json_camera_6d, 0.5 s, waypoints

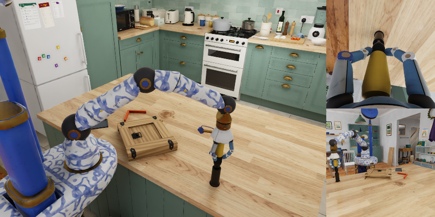R 248 205 1063, 1 87 49, 74 -34 59, 29, tips 0 -30 146, 18 8 146, -17 8 146. Base. Camera 868, 0 -87 -49
{"arm": {"position": [0.248, 0.205, 1.063], "rotation": [-0.676, -0.352, 0.648, 0.737, -0.338, 0.585], "gripper": 0.029, "thumb": [0.000, -0.030, 0.146], "index": [0.018, 0.008, 0.146], "middle": [-0.017, 0.008, 0.146]}, "base": [0.000, 0.000, 0.000]}

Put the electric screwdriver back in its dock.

{"arm": {"position": [0.247, 0.213, 1.066], "rotation": [-0.675, -0.352, 0.648, 0.738, -0.337, 0.585], "gripper": 0.015, "thumb": [0.000, 0.004, 0.128], "index": [-0.011, -0.014, 0.122], "middle": [0.012, -0.015, 0.121]}, "base": [0.000, 0.000, 0.000]}
